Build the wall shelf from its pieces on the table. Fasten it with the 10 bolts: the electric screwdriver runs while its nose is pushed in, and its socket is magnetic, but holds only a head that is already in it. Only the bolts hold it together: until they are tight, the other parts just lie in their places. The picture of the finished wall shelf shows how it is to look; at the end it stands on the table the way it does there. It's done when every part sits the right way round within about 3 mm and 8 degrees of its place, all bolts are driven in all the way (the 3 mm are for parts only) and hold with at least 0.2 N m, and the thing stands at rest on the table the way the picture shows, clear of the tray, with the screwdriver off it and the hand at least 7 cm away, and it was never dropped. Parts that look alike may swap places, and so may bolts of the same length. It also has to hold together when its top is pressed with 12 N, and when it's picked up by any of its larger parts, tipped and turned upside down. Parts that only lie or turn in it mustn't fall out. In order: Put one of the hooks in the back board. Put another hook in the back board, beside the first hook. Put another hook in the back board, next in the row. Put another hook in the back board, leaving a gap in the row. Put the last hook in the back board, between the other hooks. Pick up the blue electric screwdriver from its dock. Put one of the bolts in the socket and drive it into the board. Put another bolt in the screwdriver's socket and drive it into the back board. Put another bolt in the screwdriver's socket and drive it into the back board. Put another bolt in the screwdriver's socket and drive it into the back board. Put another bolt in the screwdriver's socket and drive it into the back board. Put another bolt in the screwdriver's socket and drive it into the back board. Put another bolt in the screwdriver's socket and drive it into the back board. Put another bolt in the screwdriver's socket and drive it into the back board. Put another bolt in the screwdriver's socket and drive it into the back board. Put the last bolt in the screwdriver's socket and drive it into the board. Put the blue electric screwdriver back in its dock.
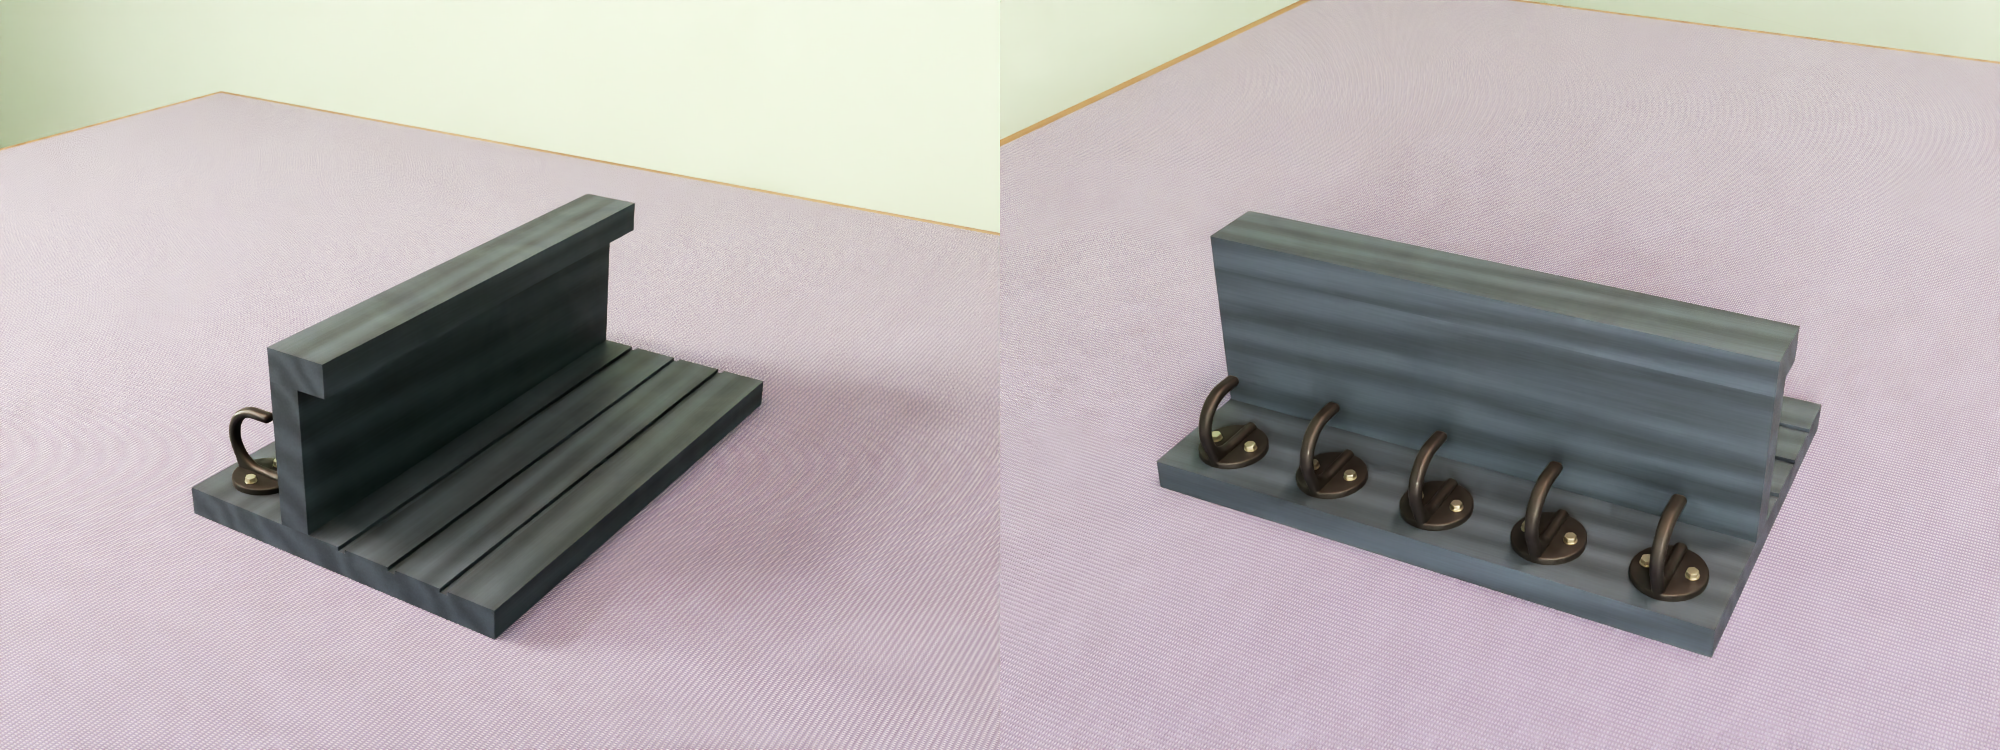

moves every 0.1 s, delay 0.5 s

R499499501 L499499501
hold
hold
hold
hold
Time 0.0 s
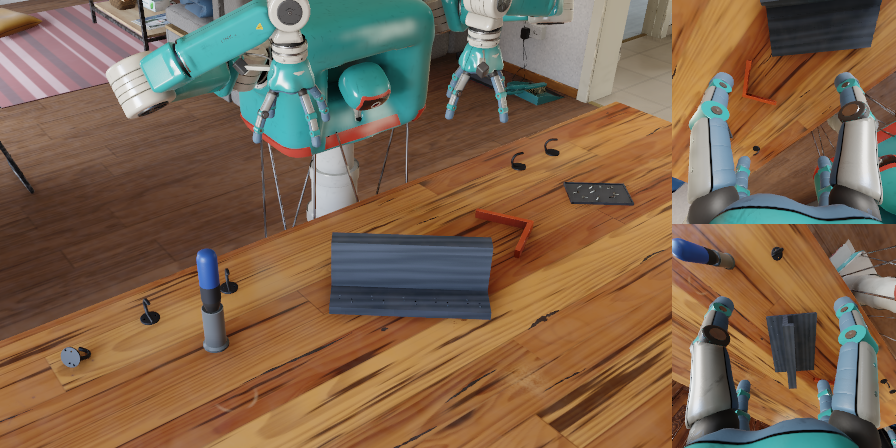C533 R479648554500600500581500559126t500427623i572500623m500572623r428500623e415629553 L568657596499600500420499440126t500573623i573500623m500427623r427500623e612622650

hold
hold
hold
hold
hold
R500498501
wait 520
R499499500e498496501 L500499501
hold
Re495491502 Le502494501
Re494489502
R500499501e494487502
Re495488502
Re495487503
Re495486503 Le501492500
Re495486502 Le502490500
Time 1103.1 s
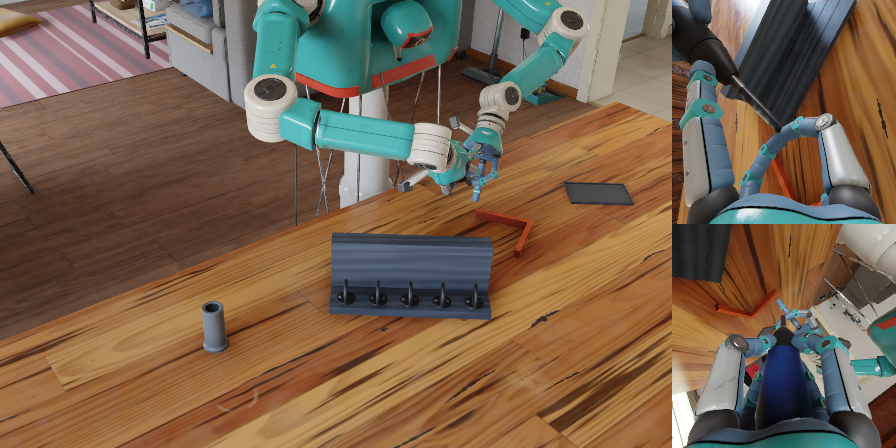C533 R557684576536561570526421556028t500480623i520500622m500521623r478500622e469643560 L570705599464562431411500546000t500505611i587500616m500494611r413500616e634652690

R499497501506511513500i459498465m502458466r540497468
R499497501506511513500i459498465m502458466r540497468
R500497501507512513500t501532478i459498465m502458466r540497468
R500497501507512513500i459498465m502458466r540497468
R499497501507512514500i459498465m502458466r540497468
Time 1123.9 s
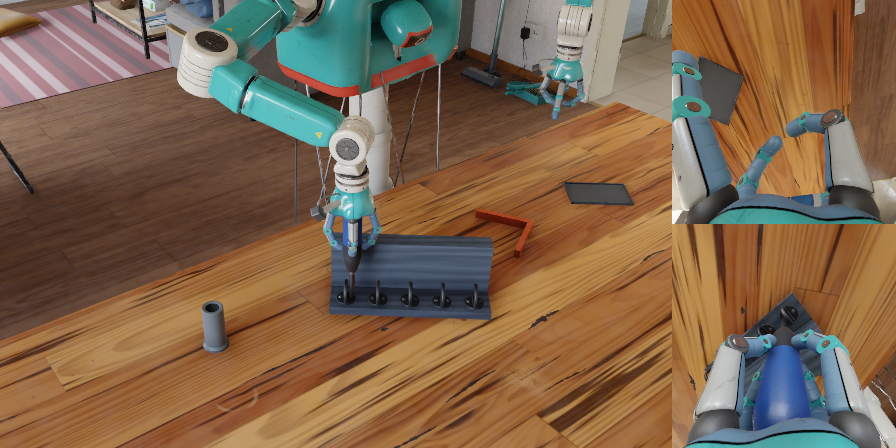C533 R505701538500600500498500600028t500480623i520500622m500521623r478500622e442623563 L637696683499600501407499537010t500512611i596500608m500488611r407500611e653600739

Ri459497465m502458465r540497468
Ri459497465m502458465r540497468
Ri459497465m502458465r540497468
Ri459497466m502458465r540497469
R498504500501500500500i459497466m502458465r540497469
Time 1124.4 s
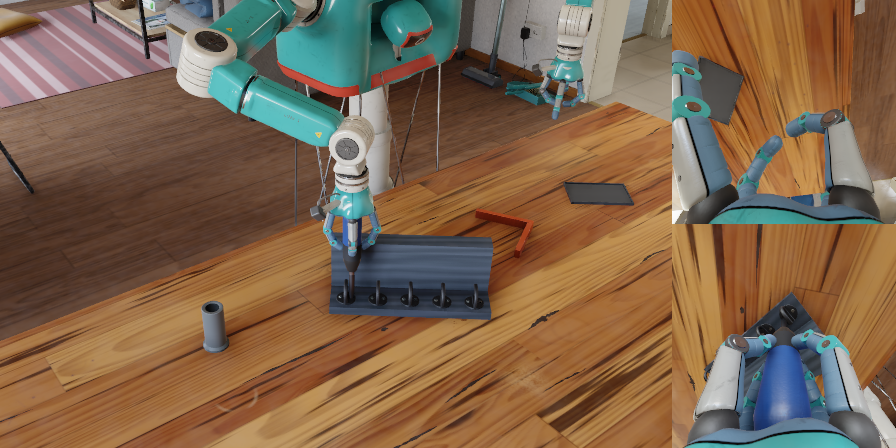C533 R505701539500600500498500600028t500480623i520500622m500521623r478500622e442623563 L637696683499600501407499537010t500512611i596500608m500488611r407500611e653600739

R497505500i459497466m502458465r540497469
Ri459497465m502458465r540497468
R498505501i459497465m502458465r540497468
Ri459497466m502458465r540497469
Ri459497466m502458465r540497469
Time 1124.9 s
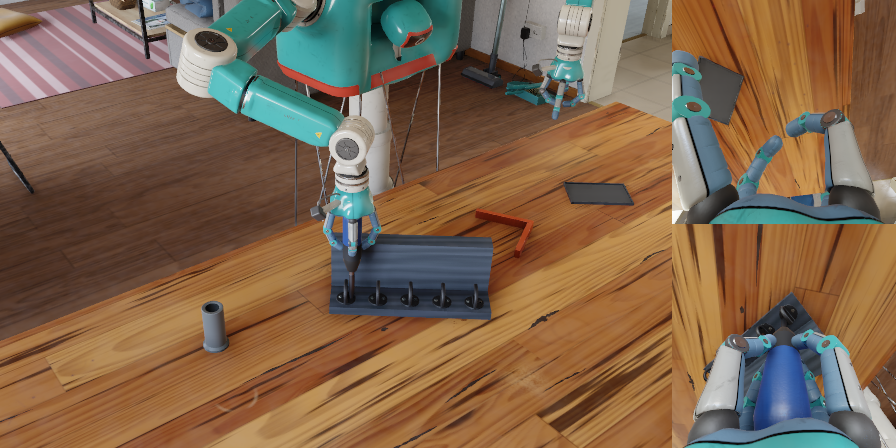C533 R505701539500600500498500600028t500480623i520500622m500521623r478500622e442623563 L637696683499600501407499537010t500512611i596500608m500488611r407500611e653600739

Ri459497465m502458465r540497468
Ri459497465m502458465r540497468
Ri459497465m502458465r540497468
Ri459497465m502458465r540497468
Ri459497465m502458465r540497468
Ri459497465m502458465r540497468
Ri459497465m502458465r540497468
Ri459497465m502458465r540497468
Ri459497465m502458465r540497468
Ri459497465m502458465r540497468
Ri459497465m502458465r540497468
Ri459497466m502458465r540497468
Ri459497466m502458465r540497468
R498500501i459497465m502458465r540497468
R499493501i459497465m502458465r540497468
R500484501i459497465m502458465r540497468
R500478501i459497464m502458465r540497468
R499470501500500500500i459497465m502458465r540497468
R496469501i459497465m502458465r540497468
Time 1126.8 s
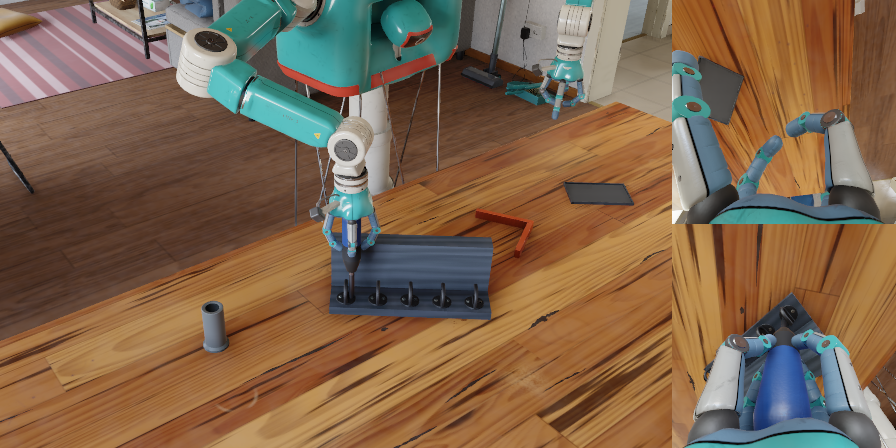C533 R505702539501600500498500600028t500480623i520500622m500521623r478500622e442623563 L637696683499600501407499537010t500512611i596500608m500488611r407500611e653600739

R490478501i459497465m502458465r540497468
R484493502i459497465m502458465r540497468
R485506502i459497465m502458465r540497468
R492514500i459497465m502458465r540497468
R498518499i459497465m502458465r540497468
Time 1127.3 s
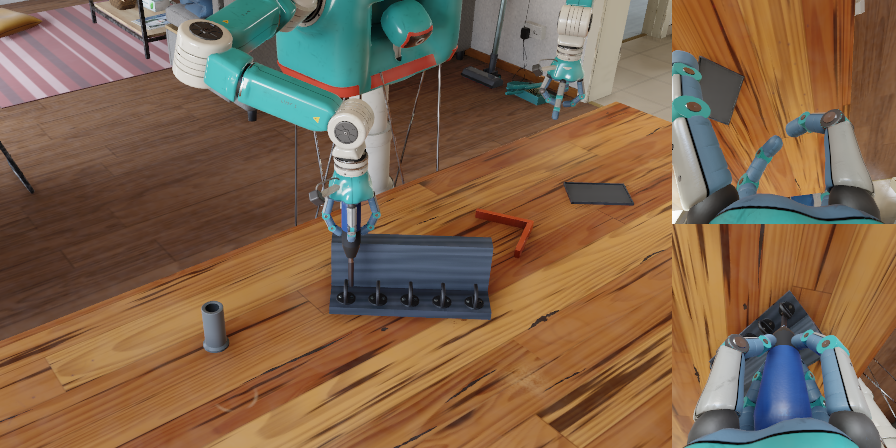C533 R505692539500600501498499600028t500480623i520500622m500521623r478500622e440619564 L637696682499600501407499537010t500512611i596500608m500488611r407500611e653600739

R500517500i459497465m502458465r540497468
R500510501i459497465m502458465r540497468
Ri459497465m502458465r540497468
Ri459497465m502458465r540497468
R500497500i459497465m502458465r540497468
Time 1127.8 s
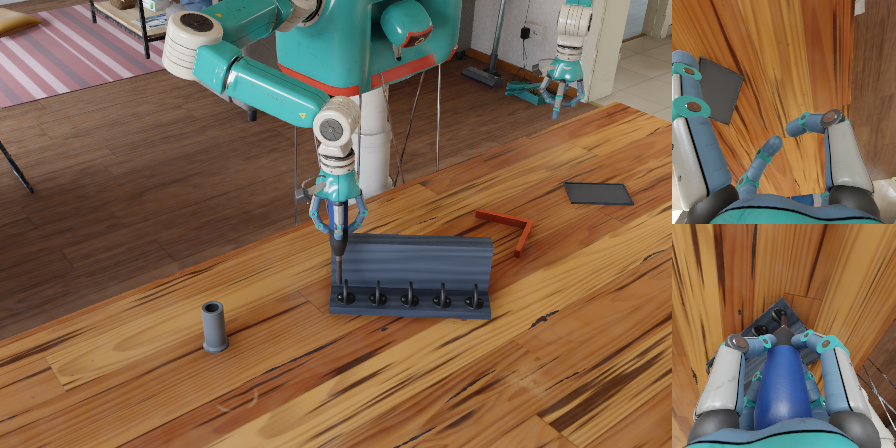C533 R499694539500600501498499600028t500480623i520500622m500521623r478500622e436616566 L637696682499600501407499537010t500512611i596500608m500488611r407500611e653600739

Ri459497465m502458465r540497468
Ri459497465m502458465r540497468
Ri459497465m502458465r540497468
Ri459497465m502458465r540497468
R499498501i459497465m502458465r540497468
R499501501i459497465m502458465r540497468
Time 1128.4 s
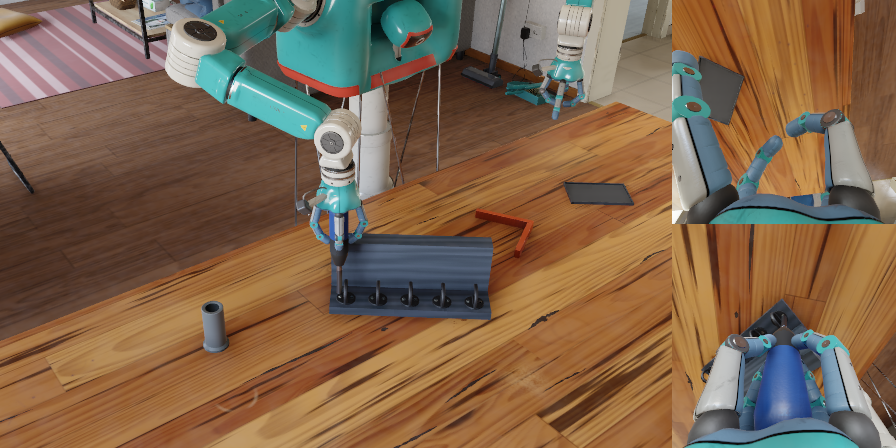C533 R499698539500600501498499600028t500480623i520500622m500521623r478500622e437619565 L637696682499600501407499537010t500512611i596500608m500488611r407500611e653600739

R499502501i459497465m502458465r540497468
R499502500i459497465m502458465r540497468
R499501500i459497465m502458465r540497468
R500501501i459497465m502458465r540497468
R500502502i459497465m502458465r540497468
R499503502i459497465m502458465r540497468
R498504502i459497465m502458465r540497468
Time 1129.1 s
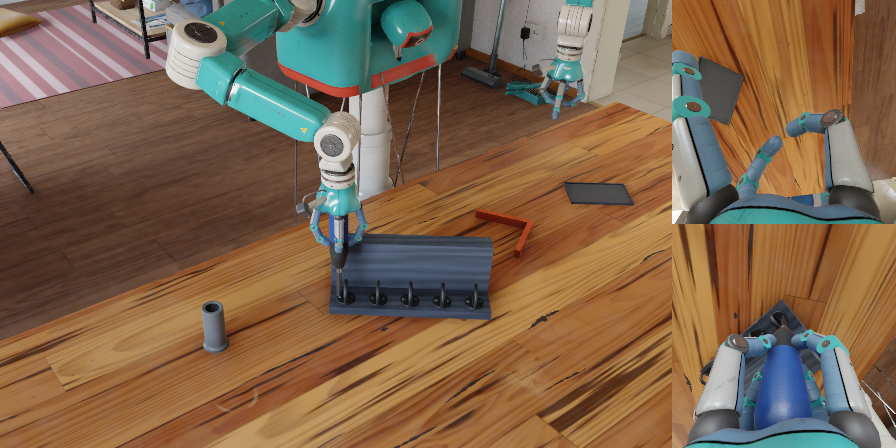C533 R499700539500600501498499600028t500480623i520500622m500521623r478500622e437620565 L637696682499600501407499537010t500512611i596500608m500488611r407500611e653600739

R498505501i459497466m502458465r540497468
R498505501i459497465m502458465r540497468
R499505501i459497464m502458465r540497468
Ri459497465m502458465r540497468
Ri459497466m502458465r540497468
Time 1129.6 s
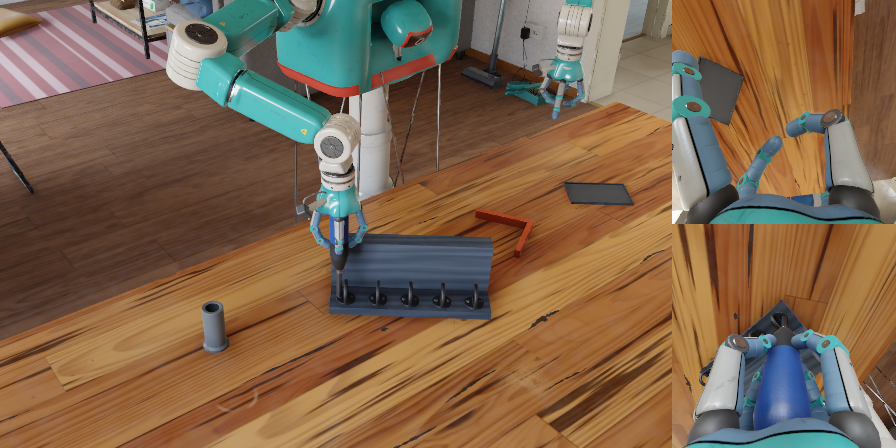C533 R499700539500600500498500600028t500480623i520500622m500521623r478500622e437620565 L637696682499600501407499537010t500512611i596500608m500488611r407500611e653600739

Ri459497466m502458465r540497468
Ri459497465m502458465r540497468
Ri459497465m502458465r540497468
Ri459497465m502458465r540497468
Ri459497465m502458465r540497468
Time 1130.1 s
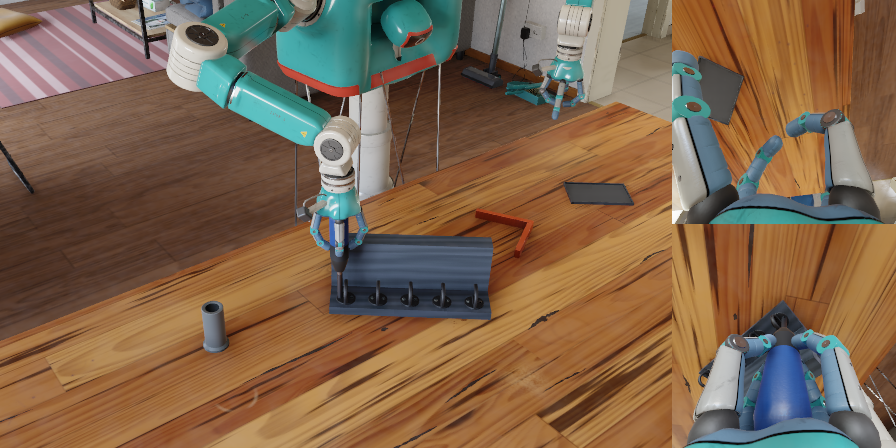C533 R499702539501600500497500600028t500480623i520500622m500521623r478500622e437621565 L637696683499600501407499537010t500512611i596500608m500488611r407500611e653600739

Ri459497465m502458465r540497468
Ri459497465m502458465r540497468
Ri459497465m502458465r540497468
Ri459497465m502458465r540497468
Ri459497465m502458465r540497468
Ri459497465m502458465r540497468
Ri459497465m502458465r540497468
Ri459497465m502458465r540497468
Ri459497465m502458465r540497468
Ri459497465m502458465r540497468
Ri459497465m502458465r540497468
Ri459497465m502458465r540497468
Ri459497465m502458465r540497468
Ri459497465m502458465r540497468
Ri459497465m502458465r540497468
Ri459497465m502458465r540497468
Ri459497465m502458465r540497468
Ri459497465m502458465r540497468
Ri459497465m502458465r540497468
Ri459497465m502458465r540497468
Ri459497465m502458465r540497468
Ri459497465m502458465r540497468
Ri459497465m502458465r540497468
Ri459497465m502458465r540497468
Ri459497465m502458465r540497468
Ri459497465m502458465r540497468
Ri459497465m502458465r540497468
Ri459497465m502458465r540497468
Ri459497465m502458465r540497468
Ri459497465m502458465r540497468
Ri459497465m502458465r540497468
Ri459497465m502458465r540497468
Ri459497465m502458465r540497468
Ri459497465m502458465r540497468
Ri459497465m502458465r540497468
Ri459497465m502458465r540497468
Ri459497465m502458465r540497468
Ri459497465m502458465r540497468
Ri459497465m502458465r540497468
Ri459497465m502458465r540497468
Ri459497465m502458465r540497468
Ri459497465m502458465r540497468
Ri459497465m502458465r540497468
Ri459497465m502458465r540497468
Ri459497465m502459465r540497468
Ri459497465m502459465r540497468
Ri459497466m502459466r540497468
Ri459497466m502459466r540497468
Ri459497466m502459466r540497468
Ri459497465m502459466r540497468
Ri459497465m502459466r540497468
Ri459497466m502459466r540497468
Ri459497466m502459466r540497468
Ri459497466m502459466r540497468
Ri459497465m502459466r540497468
Ri459497465m502459466r540497468
Ri459497466m502459466r540497468
Ri459497466m502459466r540497468
Ri459497466m502459466r540497468
Ri459497465m502459466r540497468
Ri459497465m502459466r540497468
Ri459497466m502459466r540497468
Ri459497466m502459466r540497468
Ri459497466m502459466r540497468
Ri459497465m502459466r540497468
Ri459497465m502459466r540497468
Ri459497466m502459466r540497468
Ri459497466m502459466r540497468
Ri459497465m502459466r540497468
Ri459497465m502459466r540497468
Ri459497466m502459466r540497468
Ri459497466m502459466r540497468
Ri459497465m502459466r540497468
Ri459497465m502459466r540497468
Ri459497466m502459466r540497468
Ri459497466m502459466r540497468
Ri459497465m502459466r540497468
Ri459497465m502459466r540497468
Ri459497466m502459466r540497468
Ri459497466m502459466r540497468
Ri459497466m502459466r540497468
Ri459497465m502459466r540497468
Ri459497465m502459466r540497468
Ri459497466m502459466r540497468
Ri459497466m502459466r540497468
Ri459497466m502459466r540497468
Ri459497465m502459466r540497468
Ri459497465m502459466r540497468
Ri459497466m502459466r540497468
Ri459497466m502459466r540497468
Ri459497466m502459466r540497468
Ri459497465m502459466r540497468
Ri459497465m502459466r540497468
Ri459497466m502459466r540497468
Ri459497466m502459466r540497468
Ri459497466m502459467r540497469
Ri459497465m502459466r540497468
Ri459497465m502459466r540497468
Ri459497466m502459467r540497469
Ri459497466m502459466r540497468
Ri459497465m502459466r540497468
Ri459497465m502459466r540497468
Ri459497466m502459467r540497469
Ri459497466m502459467r540497469
Ri459497465m502459466r540497468
Ri459497465m502459466r540497468
Ri459497466m502459467r540497469
Ri459497466m502459467r540497469
Ri459497466m502459467r540497469
Ri459497465m502459466r540497468
Ri459497465m502459466r540497468
Ri459497466m502459467r540497468
Ri459497466m502459467r540497468
Ri459497466m502459467r540497469
Ri459497466m502459467r540497469
Ri459497465m502459466r540497468
Ri459497465m502459467r540497468
Ri459497466m502459467r540497468
Ri459497466m502459467r540497468
Ri459497466m502459467r540497468
Ri459497466m502459467r540497469
Ri459497466m502459467r540497469
Ri459497465m502459466r540497468
Ri459497465m502459467r540497468
Ri459497466m502459467r540497468
Ri459497466m502459467r540497468
Ri459497466m502459467r540497468
Ri459497466m502459467r540497469
Ri459497466m502459467r540497469
Ri459497465m502459467r540497468
Ri459497465m502459467r540497468
Ri459497466m502459467r540497468
Ri459497466m502459467r540497468
Ri459497466m502459467r540497468
Ri459497466m502459467r540497469
Ri459497466m502459467r540497469
Ri459497465m502459467r540497468
Ri459497465m502459467r540497468
Ri459497466m502459467r540497468
Ri459497466m502459467r540497468
Ri459497466m502459467r540497468
Ri459497465m502459467r540497468
Ri459497465m502459467r540497468
Ri459497466m502459467r540497468
Ri459497466m502459467r540497468
Ri459497466m502459467r540497468
Ri459497466m502459467r540497468
Ri459497466m502459467r540497468
Ri459497465m502459467r540497468
Ri459497465m502459467r540497468
Ri459497466m502459467r540497468
Ri459497466m502459467r540497468
Ri459497466m502459467r540497468
Ri459497466m502459467r540497468
Ri459497466m502459467r540497468
Ri459497465m502459467r540497468
Ri459497465m502459467r540497468
Ri459497466m502459467r540497468
Ri459497466m502459467r540497468
Ri459497466m502459467r540497468
Ri459497465m502459467r540497468
Ri459497465m502459467r540497468
Ri459497466m502459467r540497468
Ri459497466m502459467r540497468
Ri459497466m502459467r540497468
Ri459497465m502459467r540497468
Ri459497465m502459467r540497468
Ri459497466m502459467r540497468
Ri459497466m502459467r540497468
Ri459497465m502459467r540497468
Ri459497465m502459467r540497468
Ri459497466m502459467r540497468
Ri459497466m502459467r540497468
Ri459497465m502459467r540497468
Ri459497465m502459467r540497468
Ri459497465m502459467r540497468
Ri459497466m502459467r540497468
Ri459497466m502459467r540497468
Ri459497465m502459467r540497468
Ri459497465m502459467r540497468
Ri459497465m502459467r540497468
Ri459497466m502459467r540497468
Ri459497466m502459467r540497468
Ri459497465m502459467r540497468
Ri459497465m502459467r540497468
Ri459497465m502459467r540497468
Ri459497466m502459467r540497468
Ri459497466m502459467r540497468
Ri459497465m502459467r540497468
Ri459497465m502459467r540497468
Ri459497465m502459467r540497468
Ri459497466m502459467r540497468
Ri459497466m502459467r540497468
Ri459497465m502459467r540497468
Ri459497465m502459467r540497468
Ri459497465m502459467r540497468
Ri459497466m502459467r540497468
Ri459497466m502459467r540497468
Ri459497465m502459467r540497468
Ri459497465m502459467r540497468
Ri459497465m502459467r540497468
Ri459497466m502459467r540497468
Ri459497466m502459467r540497468
Ri459497465m502459467r540497468
Ri459497465m502459467r540497468
Ri459497466m502459468r540497468
Ri459497466m502459468r540497468
Ri459497465m502459467r540497468
Ri459497465m502459467r540497468
Ri459497465m502459467r540497468
Ri459497466m502459468r540497468
Ri459497466m502459468r540496468
Ri459497465m502459467r540496468
Ri459497465m502459467r540496468
Ri459497466m502459468r540496468
Ri459497466m502459468r540496468
Ri459497465m502459467r540496468
Ri459497465m502459467r540496468
Ri459497466m502459468r540496468
Ri459497466m502459468r540496468
Ri459497465m502459467r540496468
Ri459497465m502459467r540496468
Ri459497466m502459468r540496468
Ri459497466m502459468r540496468
Ri459497465m502459467r540496468
Ri459497465m502459467r540496468
Ri459497466m502459468r540496468
Ri459497466m502459468r540496468
Ri459497466m502459468r540496468
Ri459497465m502459467r540496468
Ri459497465m502459467r540496468
Ri459497466m502459468r540496468
Ri459497466m502459468r540496468
R498499502i459497466m502459468r540496468
R498493501i459497465m502459467r540496468
R498486500i459497465m502459467r540496468
R498476499i458497464m502459467r540496468
R494467498499502500500i458497465m502459468r540496468
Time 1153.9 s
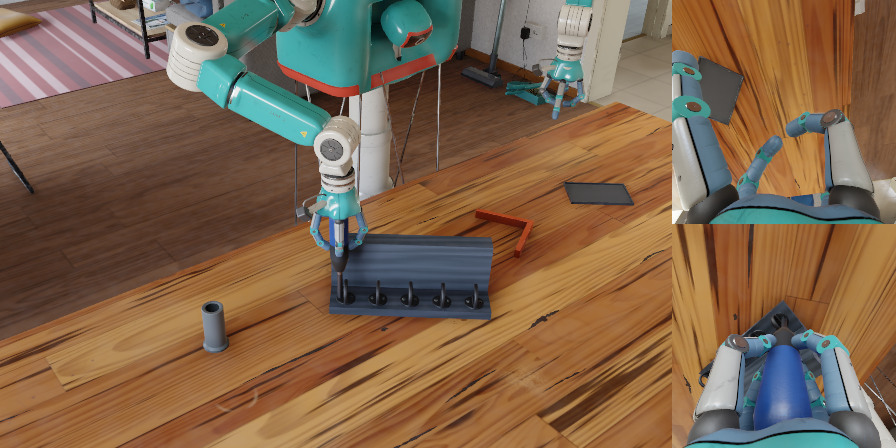C533 R499701539501600500498500600028t500480623i520500622m500521622r478500622e437621565 L637696683499600501407499537010t500512611i596500608m500488611r407500611e653600739

R486465496500504500500i459497465m502459467r540496468
R476470490500508500500i459497465m502459467r540496468
R467479482500512500500i458497465m502459468r540496468
R461486478500514500500i458497465m502459468r540496468
R458488478500515500500i458497464m502459467r540496467
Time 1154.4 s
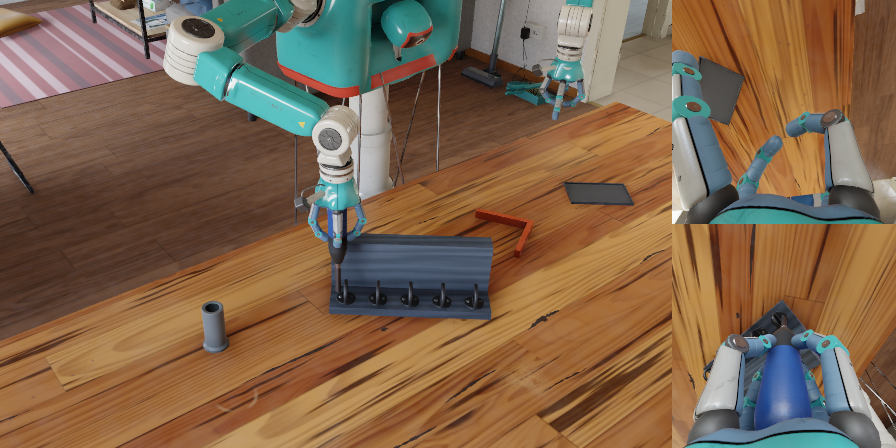C533 R498695538500600501498499600028t500480623i520500622m500521623r478500622e436618565 L637696682499600501407499537010t500512611i596500608m500488611r407500611e653600739

R458488479500515500500i458497464m502459467r540496468
R457487480500515500500i459497465m502459467r540496468
R457486480500515500500i459497465m502459467r540496468
R456486480500515501500i458497465m502459468r540496468
R455486480500514501500i458497465m502459468r540496468
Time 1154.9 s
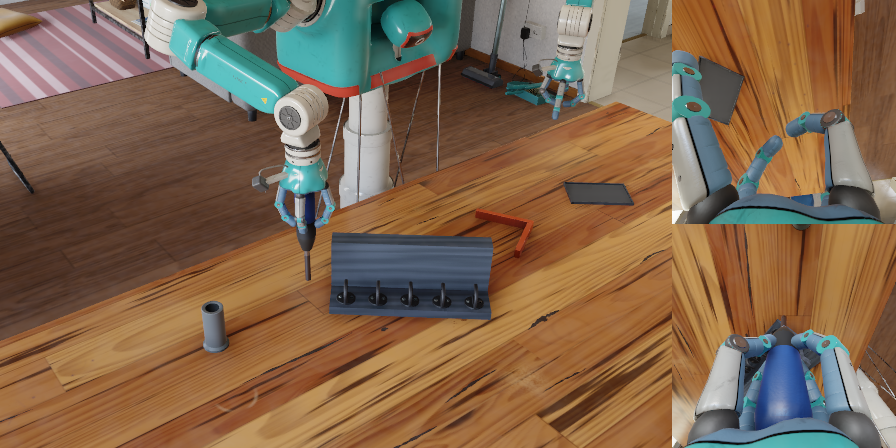C533 R482683530500600501518499598028t500480623i520500622m500521623r478500622e429607571 L637696682499600501407499537010t500512611i596500608m500488611r407500611e653600739

R455486481499514500500i458497464m502459467r540496467
R461490484499513500500i458497464m502459467r540496468
R470496488500511500500i459497464m502459467r540496468
R482503492500507500500i459497465m502459467r540496468
R493510497i459497465m502459468r540496468
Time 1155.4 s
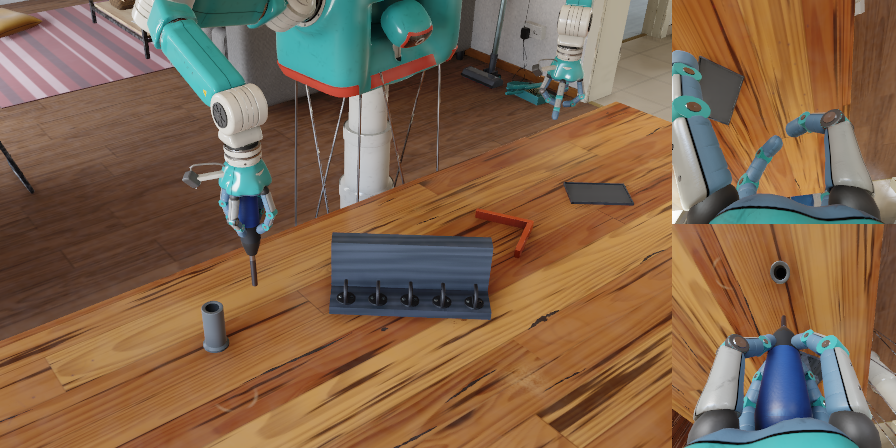C533 R458678518500600501545499589028t500480623i520500622m500521623r478500622e424601576 L637696682499600501407499537010t500512611i596500608m500488611r407500611e653600739

R498510500i459497465m502459468r540496468
Ri458497464m502459467r540496467
R500498500i458497464m502459467r540496468
Ri459497464m502459467r540496468
Ri459497465m502459468r540496468
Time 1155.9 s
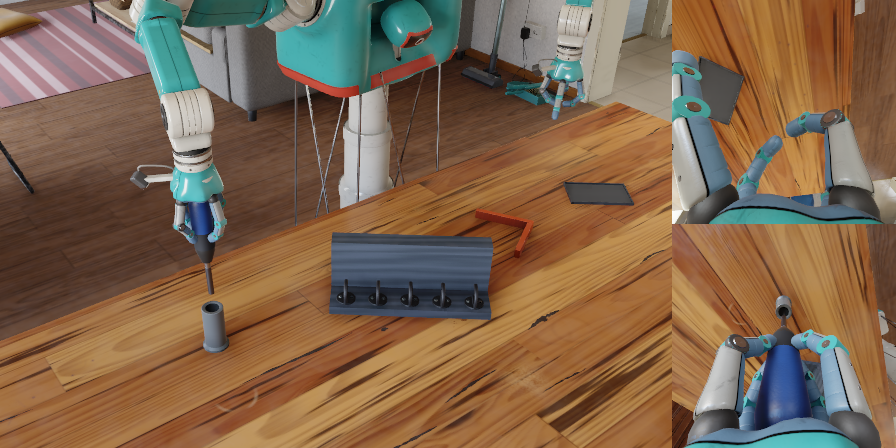C533 R442677511501600500561499579028t500480623i520500622m500521623r478500622e423600577 L637696682499600501407499537010t500512611i596500608m500488611r407500611e653600739

Ri459497465m502459468r540496468
Ri459497464m502459467r540496467
Ri458497464m502459467r540496468
Ri459497464m502459467r540496468
Ri459497465m502459468r540496468
Ri459497465m502459468r540496468
Ri459497464m502459467r540496467
Ri458497464m502459467r540496468
Ri459497464m502459467r540496468
Ri459497465m502459468r540496468
Ri459497465m502459468r540496468
Ri459497464m502459467r540496467
Ri458497464m502459467r540496468
R500497501i459497464m502459467r540496468
Ri459497465m502459468r540496468
Ri459497465m502459468r540496468
Ri459497464m502459467r540496467
Ri458497464m502459467r540496468
Ri459497464m502459467r540496468
Ri459497464m502459467r540496468
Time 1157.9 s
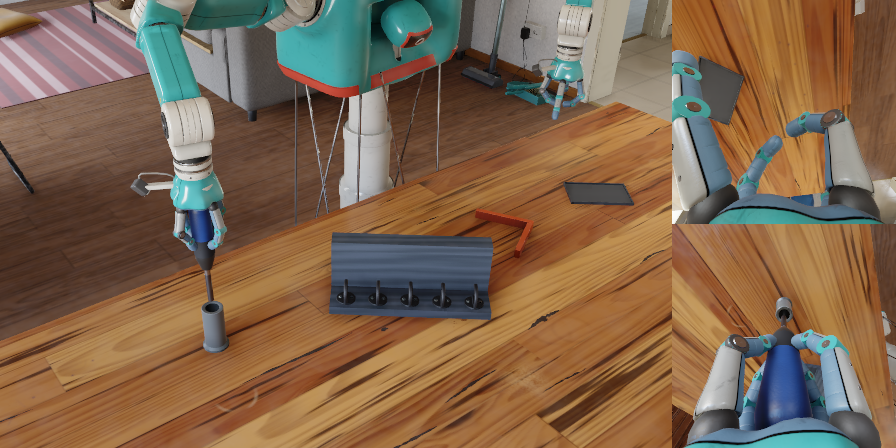C533 R442680511500600500561500579028t500480623i520500622m500521623r478500622e423602576 L637696682499600501407499537010t500512611i596500608m500488611r407500611e653600739

Ri459497465m502459468r540496468
Ri459497465m502459468r540496468
Ri459497464m502459467r540496468
Ri458497464m502459467r540496468
Ri459497465m502459467r540496468
Ri459497465m502459468r540496468
R499503501i459497464m502459467r540496467
R499512502i459497464m502459467r540496468
R499519502i459497464m502459467r540496468
R500523501i459497465m502459467r540496468
R501525501i459497465m502459468r540496468e505511494
R500525501i459497465m502459467r540496468
R500521500i459497465m502459467r540496468
R499518501i459497465m502459467r540496468
R499510501i459497465m502459467r540496468
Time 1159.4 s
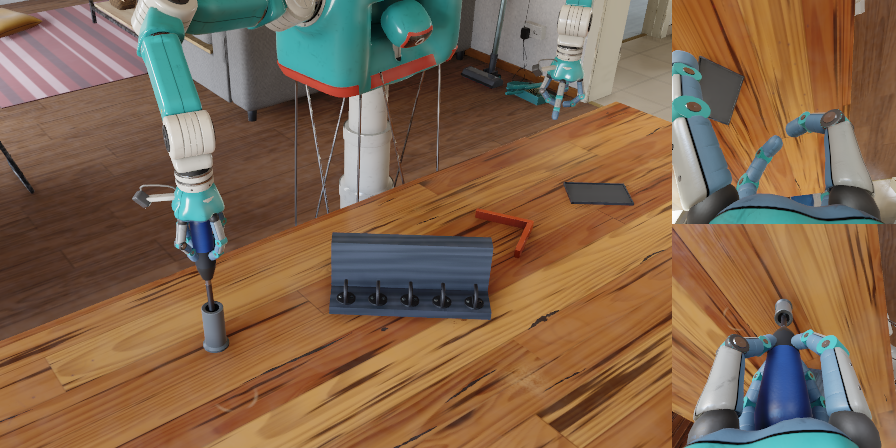C533 R442687511500600500561499579028t500480623i520500622m500521623r478500622e423605576 L637696682499600501407499537010t500512611i596500608m500488611r407500611e653600739

R500502501i459497465m502459467r540496468
Ri459497465m502459467r540496468 L500499501
Ri459497465m502459467r540496468
Ri459497465m502459467r540496468
Ri459497465m502459467r540496468
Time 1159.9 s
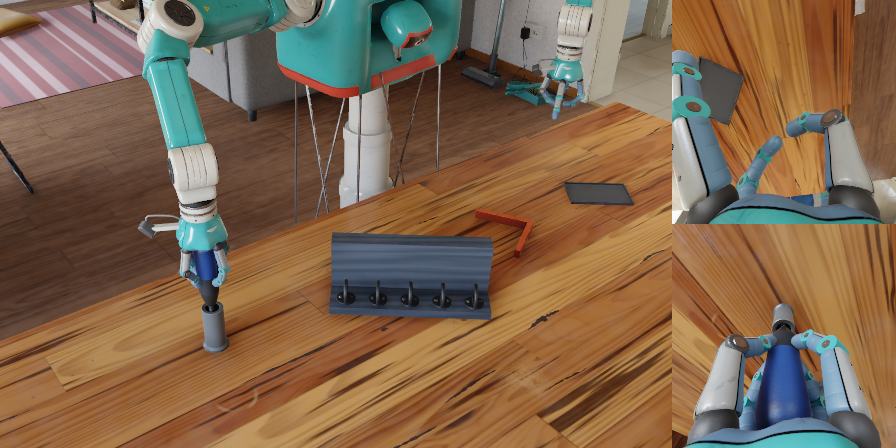C533 R442700511500600500561499579028t500480623i520500622m500521623r478500622e426612573 L637696682499600501407499537010t500512611i596500608m500488611r407500611e653601739

Ri459497465m502459467r540496468
Ri459497465m502459467r540496468
R499498501i459497465m502459467r540496468
R499499501i459497465m502459467r540496468
R499501500i459497465m502459467r540496468
R499501500i459497465m502459467r540496468
R499501501i459497465m502459467r540496468
R499502501i459497465m502459467r540496468
R500502501i459497465m502459467r540496468
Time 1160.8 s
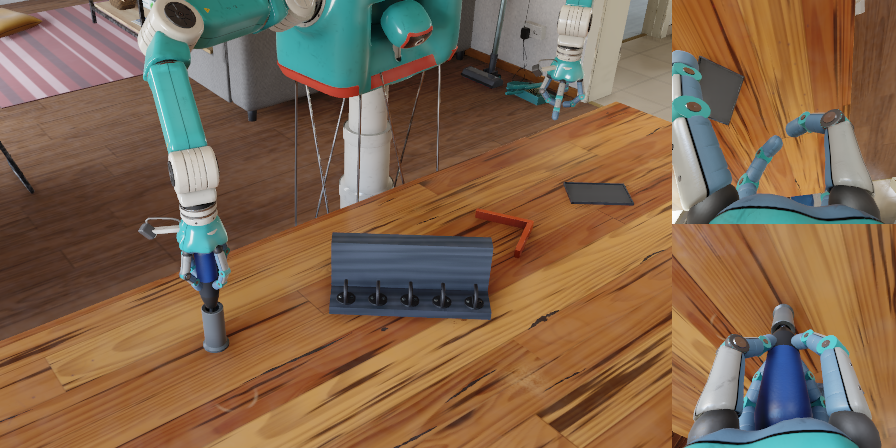C533 R442701511500600500561500579028t500480623i520500622m500521623r478500622e426612572 L637696682499600501407499537010t500512611i596500608m500488611r407500611e653601739

R499501501i459497464m502459467r540496468
R499501501i459497464m502459467r540496468
R499502501i459497464m502459467r540496468
Ri459497464m502459467r540496468
R499498501500500500500i459497464m502459467r540496468
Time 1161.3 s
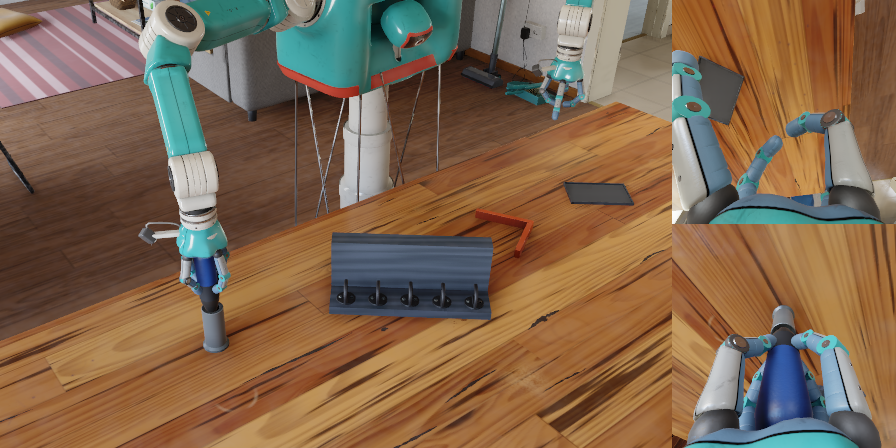C533 R442703511501600500561499579028t500480623i520500622m500521623r478500622e426614572 L637696682499600501407499537010t500512611i596500608m500488611r407500611e653601739

Ri459497464m502459467r540496468
Ri459497464m502459467r540496468
Ri459497464m502459467r540496468
Ri459497464m502459467r540496468
Ri459497464m502459467r540496468
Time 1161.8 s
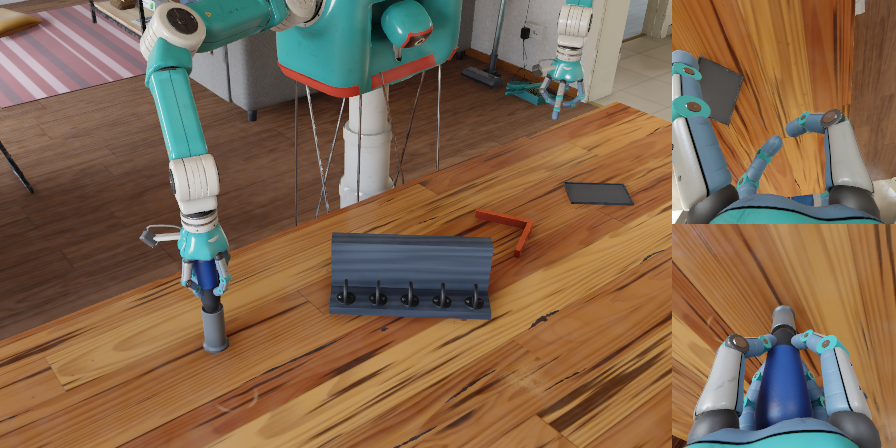C533 R442704511501600500561500579028t500480623i520500622m500521623r478500622e426615572 L637696682499600501407499537010t500512611i596500608m500488611r407500611e653601739

Ri459497464m502459467r540496468
Ri459497464m502459467r540496468
Ri459497464m502459467r540496468
Ri459497464m502459467r540496468
Ri459497464m502459467r540496468
Ri459497464m502459467r540496468
Rt500531479i459498466m502460469r539498469
R498499501t500516492i477498488m501478489r522498489
Rt500499500i499500500m500499500r501500500
Rt500498500i501500500m500501500r499500500
Rt500498500i502500500m500502500r498500500
Rt500497500i503500500m500503500r497500500
Rt500492500i509500500m500508500r492500500
Rt500484500i517500500m500517500r481500500
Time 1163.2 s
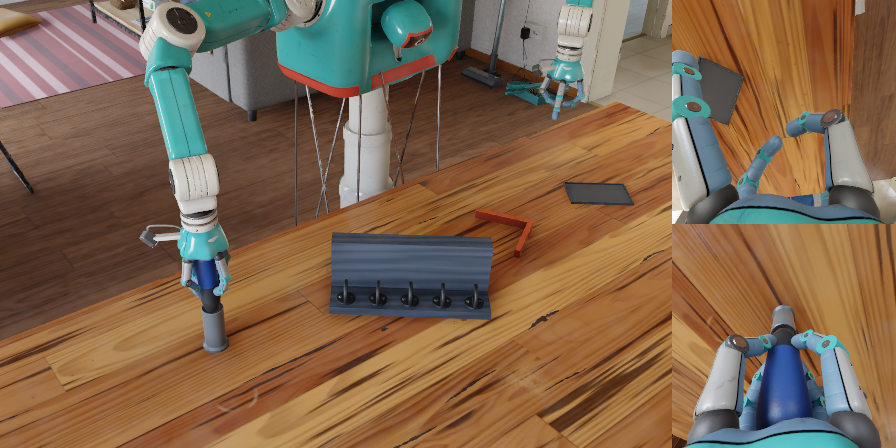C533 R442704511501600500561499579028t500480623i520500623m500521623r478500622e426615572 L637696682499600501407499537010t500512611i596500608m500488611r407500611e653601739

Rt500485500i517500500m500516500r481500500
Rr490500501
Rr497500500
Rr501500500
hold
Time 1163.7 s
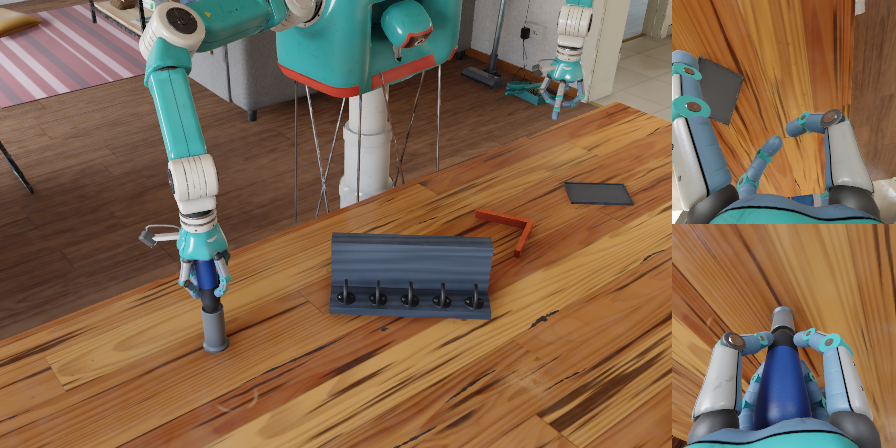C533 R442704512501600500561500579039t500474623i525500623m500526623r473500623e426615572 L637696682499600501407499537010t500512611i596500608m500488611r407500611e653601739

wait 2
R501492500
R501483500
R500471500
R500460500
R499455500
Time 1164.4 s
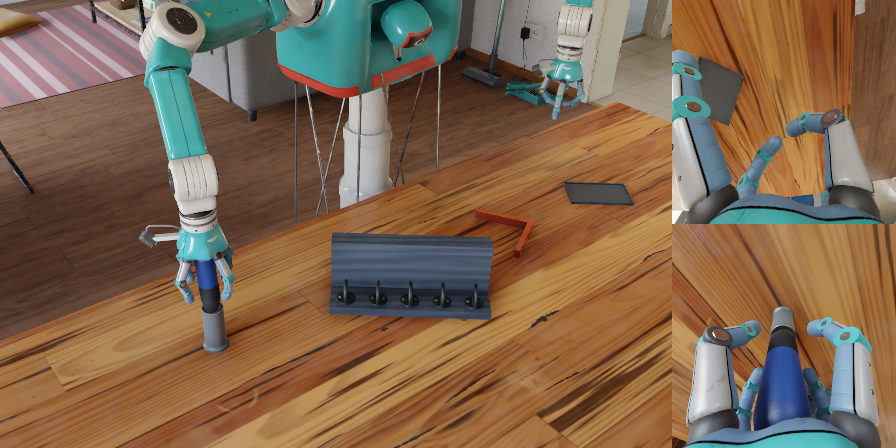C533 R442704511501600500561500579069t500459624i541500623m500542623r458500623e426615572 L637696682499600501407499537010t500512611i596500608m500488611r407500611e653601739

R499456499
R499463499
R500472499
R500483499
R499493500
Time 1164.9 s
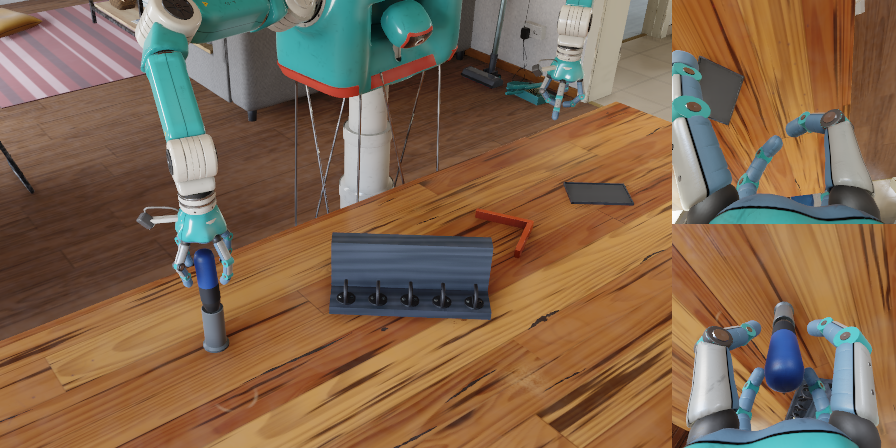C533 R442693511501600500561500579069t500459624i542500623m500542623r458500623e424608574 L637696682499600501407499537010t500512611i596500608m500488611r407500611e653601739

hold
hold
hold
hold
hold
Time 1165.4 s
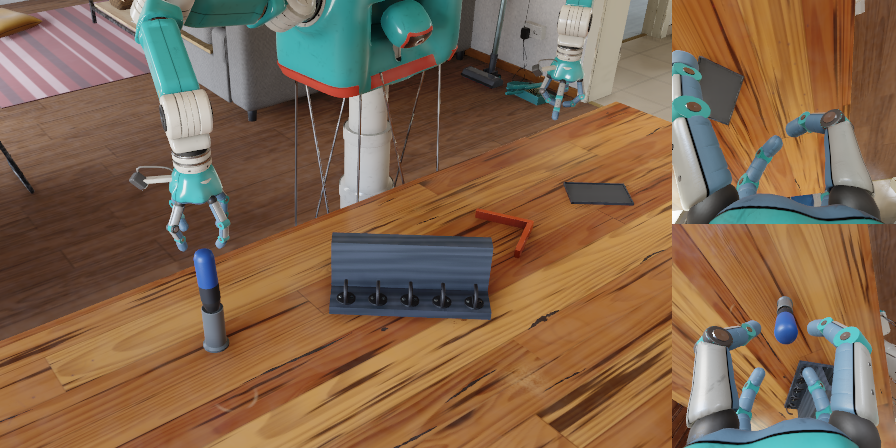C533 R442676511501600500561500579069t500459624i542500623m500542623r458500623e423601577 L637696682499600501407499537010t500512611i596500608m500488611r407500611e653601739

hold
hold
hold
hold
hold
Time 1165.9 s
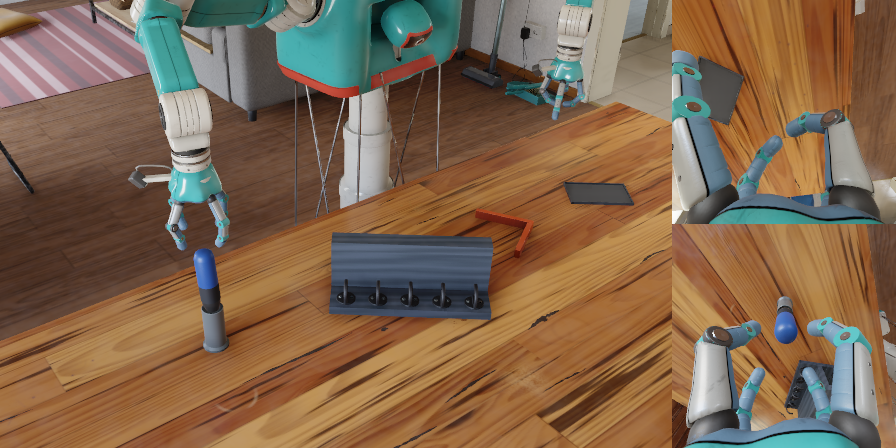C533 R442676511501600500561500579069t500459624i542500623m500542623r458500623e423601577 L637696682499600501407499537010t500512611i596500608m500488611r407500611e653601739

hold
hold
hold
hold
hold
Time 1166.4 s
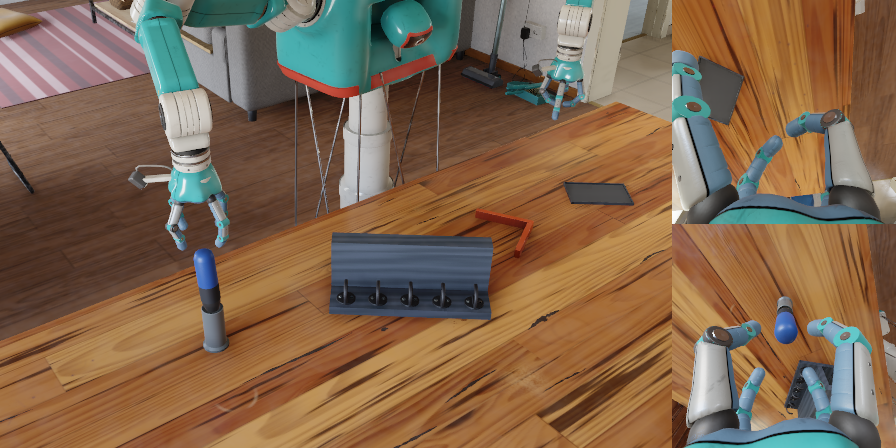C533 R442676511501600500561500579069t500459624i542500623m500542623r458500623e423601577 L637696682499600501407499537010t500512611i596500608m500488611r407500611e653601739

done
